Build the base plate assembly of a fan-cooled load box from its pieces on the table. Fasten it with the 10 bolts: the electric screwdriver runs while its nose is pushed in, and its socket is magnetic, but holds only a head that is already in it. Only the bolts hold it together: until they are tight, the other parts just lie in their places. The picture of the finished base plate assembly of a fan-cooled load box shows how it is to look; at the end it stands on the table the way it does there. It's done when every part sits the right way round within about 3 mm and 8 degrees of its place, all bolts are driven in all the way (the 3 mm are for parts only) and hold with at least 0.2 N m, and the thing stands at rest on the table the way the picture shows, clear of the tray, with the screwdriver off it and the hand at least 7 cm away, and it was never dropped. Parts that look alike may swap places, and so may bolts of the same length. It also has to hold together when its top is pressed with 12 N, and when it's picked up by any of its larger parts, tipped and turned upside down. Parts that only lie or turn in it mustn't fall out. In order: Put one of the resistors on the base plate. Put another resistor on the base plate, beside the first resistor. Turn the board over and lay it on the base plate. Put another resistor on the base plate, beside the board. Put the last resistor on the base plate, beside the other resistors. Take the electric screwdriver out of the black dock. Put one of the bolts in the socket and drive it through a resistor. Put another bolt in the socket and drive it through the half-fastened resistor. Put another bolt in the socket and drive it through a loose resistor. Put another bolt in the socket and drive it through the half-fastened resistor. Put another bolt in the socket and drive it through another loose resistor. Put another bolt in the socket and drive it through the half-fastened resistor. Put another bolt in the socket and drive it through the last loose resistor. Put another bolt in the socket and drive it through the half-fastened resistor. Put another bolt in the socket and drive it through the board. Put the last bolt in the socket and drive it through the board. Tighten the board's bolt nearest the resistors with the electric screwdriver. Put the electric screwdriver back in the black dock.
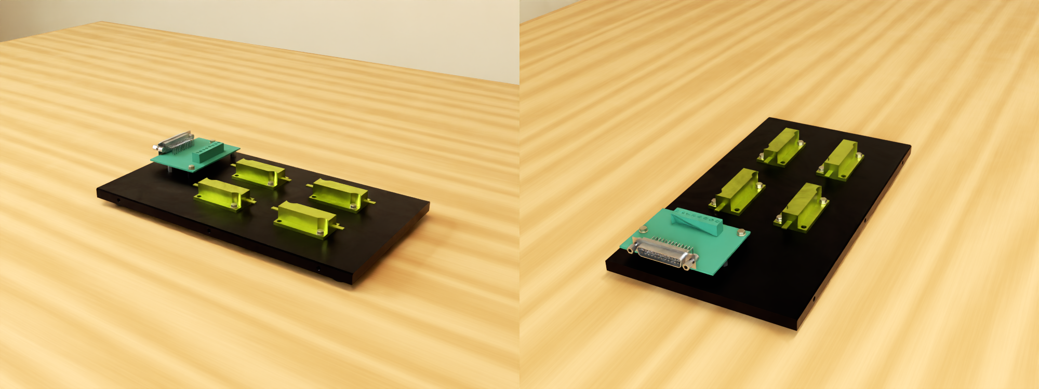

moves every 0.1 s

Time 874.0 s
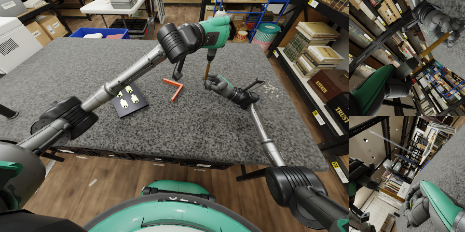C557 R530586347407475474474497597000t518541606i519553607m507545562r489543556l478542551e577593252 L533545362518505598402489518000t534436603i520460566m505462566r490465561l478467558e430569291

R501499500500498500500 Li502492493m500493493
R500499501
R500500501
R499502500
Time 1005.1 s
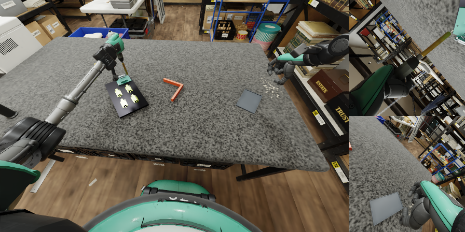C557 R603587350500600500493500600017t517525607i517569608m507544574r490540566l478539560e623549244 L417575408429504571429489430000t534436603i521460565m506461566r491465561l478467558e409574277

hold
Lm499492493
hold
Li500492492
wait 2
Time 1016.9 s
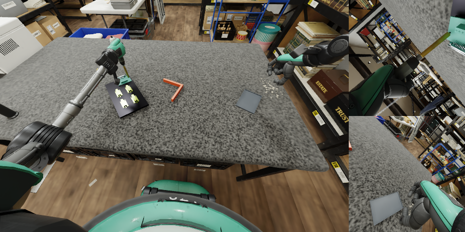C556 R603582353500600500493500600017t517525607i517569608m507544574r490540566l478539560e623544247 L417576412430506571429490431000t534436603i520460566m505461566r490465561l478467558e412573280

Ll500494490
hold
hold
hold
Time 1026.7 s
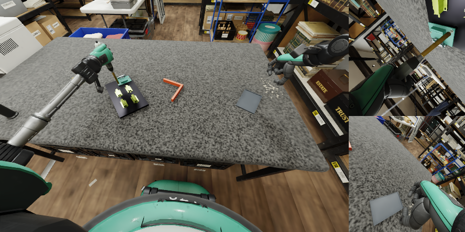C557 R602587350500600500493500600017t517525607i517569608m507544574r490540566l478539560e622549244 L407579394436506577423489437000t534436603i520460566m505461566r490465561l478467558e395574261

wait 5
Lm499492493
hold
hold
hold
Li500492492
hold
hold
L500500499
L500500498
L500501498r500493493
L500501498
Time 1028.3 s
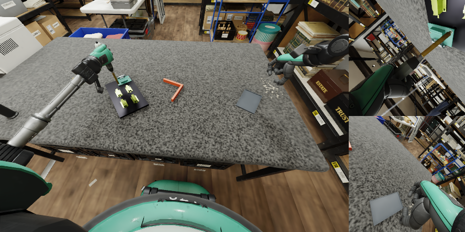C557 R603587350500600500493500600017t517525607i517569608m507544574r490540566l478539560e623549244 L407579393436505577423489437000t534436603i520460566m505461566r490465561l478467558e395574261

L500502499
L500501499
L500501500i501492493
L499502500
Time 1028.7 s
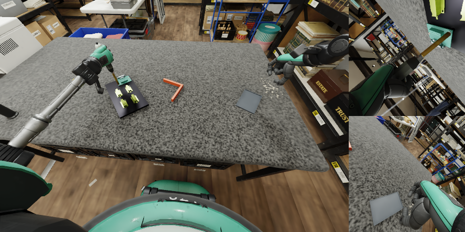C557 R603587350500600500493500600017t517525607i517569608m507544574r490540566l478539560e622549244 L407580393436505577423489437000t534436603i520460566m505461566r491465561l478467558e395574261

L499503501
R500500500 L499504501m501492493
L499505502
L499505501
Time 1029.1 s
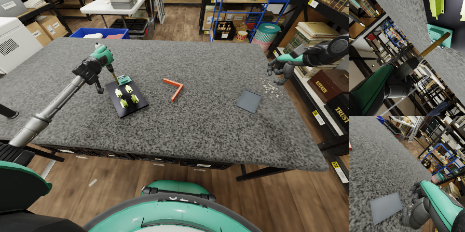C556 R603582353500600500493500600017t517525607i517569608m507544574r490540566l478539560e623544247 L407576398436506577423490437000t534436603i520460566m506461566r491465561l478467558e395570265

L499505501i502492492
hold
Lr499493494
Lm499493493
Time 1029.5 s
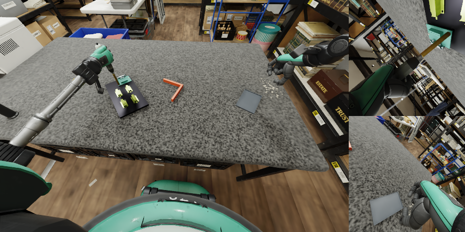C556 R603583353500600500493500600017t517525607i517569608m507544574r490540566l478539560e623544247 L407576398436507577423490437000t534436603i521460565m506461566r491465561l478467558e395570266

hold
hold
Li500492493
L499504500
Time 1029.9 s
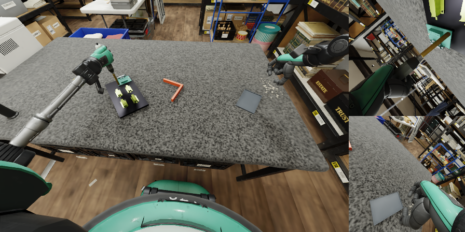C557 R603587350500600500493500600017t517525607i517569608m507544574r490540566l478539560e622549244 L406581394436507577423490437000t534436603i521460565m505461566r491465561l478467558e395574262

L499505500r499493493
hold
hold
hold
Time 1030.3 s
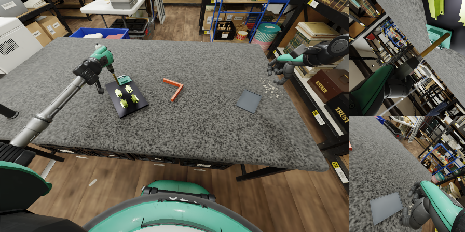C556 R603582353500600500493500600017t517525607i517569608m507544574r490540566l478539560e623544247 L407577398436507577423490437000t534436603i520460566m505461566r490465561l478467558e396570266

hold
hold
L500505500
hold
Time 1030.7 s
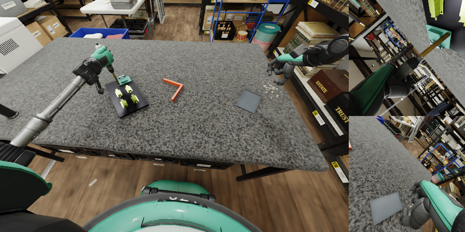C557 R603587350500600500493500600017t517525607i517569608m507544574r490540566l478539560e622549244 L406581394436507577423490437000t534436603i520460566m505461566r490465561l478467558e395575262

L499505500
L499505500m501493493
L499506500
hold
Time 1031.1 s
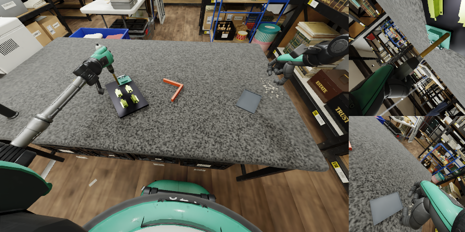C556 R603582353500600500493500600017t517525607i517569608m507544574r490540566l478539560e623544247 L407577398436507577423490437000t534436603i520460566m506461566r490465561l478467558e396570265

hold
Li501492492
L500506500m500492494
hold
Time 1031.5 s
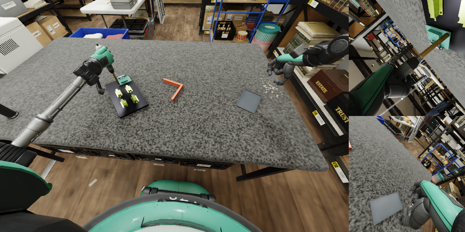C556 R603582353500600500493500600017t517525607i517569608m507544574r490540566l478539560e623544247 L407577398436507577423490437000t534436603i520460565m506462565r490465561l478467558e396570266

hold
L499506500l500491490
Lm499492493
hold
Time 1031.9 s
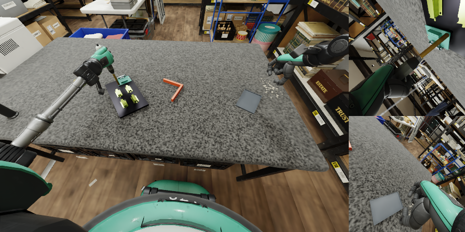C556 R603582353500600500493500600017t517525607i517569608m507544574r490540566l478539560e623544247 L407578398436507577423490437000t534436603i520460565m506461566r490465561l478467558e396570265

hold
hold
L500507500
hold
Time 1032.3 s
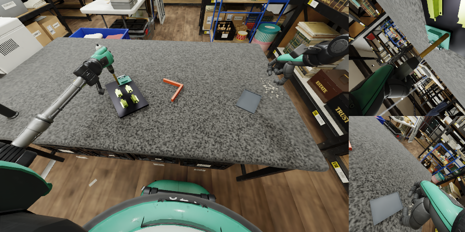C556 R603582353500600500493500600017t517525607i517569608m507544574r490540566l478539560e623544247 L407578398436507577423490437000t534436603i520460565m505461566r490465561l478467558e396571265

hold
hold
hold
Ll499492490
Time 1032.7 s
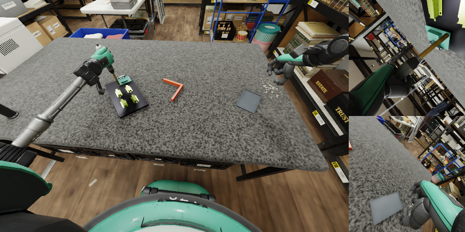C556 R603582353500600500493500600017t517525607i517569608m507544574r490540566l478539560e623544247 L407578398436507577423490437000t534436603i520460565m505461566r490465561l478467558e396571266

Li502492493m500493493
hold
Lm501493493
hold
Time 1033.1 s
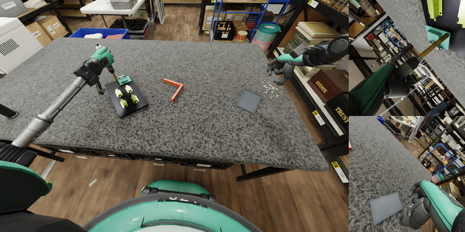C556 R603582353500600500493500600017t517525607i517569608m507544574r490540566l478539560e623544247 L407578398436507577423490437000t534436603i521460566m505461566r490465561l477467558e396571266

hold
Li501492492
Ll500491490
Li500492492
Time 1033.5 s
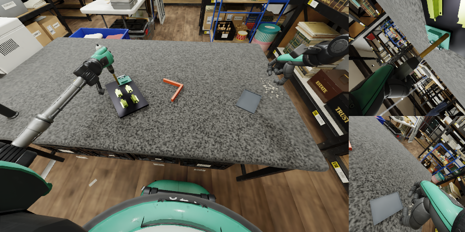C556 R603582353500600500493500600017t517525607i517569608m507544574r490540566l478539560e623544247 L407578398436507577423490437000t534436603i521460566m506461566r490465561l477467558e396571266

hold
Lm500493493l500492489
hold
hold
